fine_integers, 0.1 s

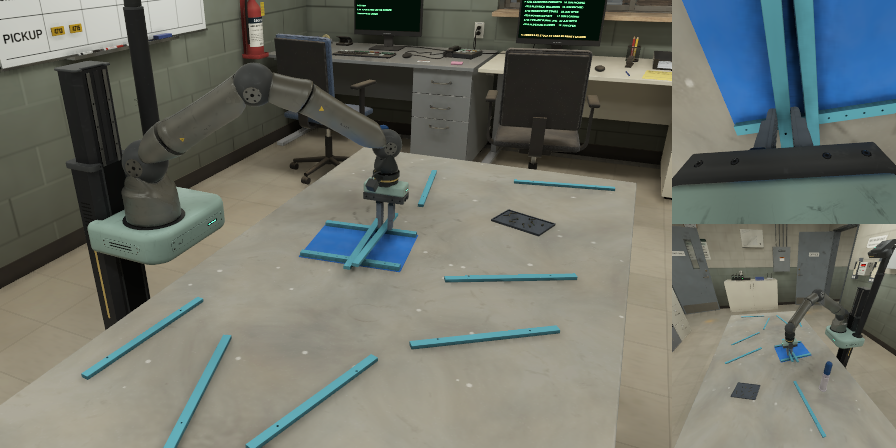R 614 254 40, 0 1 -100, -100 -4 0, 17. Base. Camera 1144 -1117 725, -40 81 -42, 90 44 -2
61363,25441,4046,-22607,21681,166,1668,0,0,0

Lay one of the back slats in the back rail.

61363,25441,2946,-22601,21686,151,1070,0,0,0
